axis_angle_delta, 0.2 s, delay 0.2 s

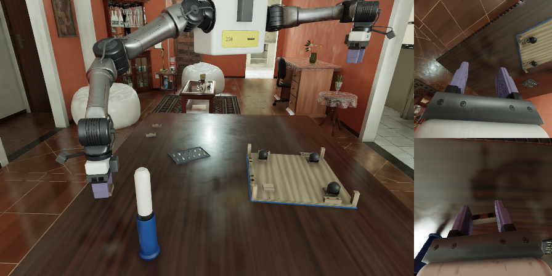R 377 -697 50, 0 -3 -100, -94 34 -1, 46. L 453 299 368, 0 -1 -100, 26 -97 0, 55. Base. Camera 1054 -760 466, -79 48 -39, 52 86 1

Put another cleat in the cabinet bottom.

right position: 1.0 2.6 0.7; rotation: -0.06 0.02 1.00 30.1; gripper: 3.6
left position: 0.0 0.0 0.0
base: 0.0 0.0 0.0
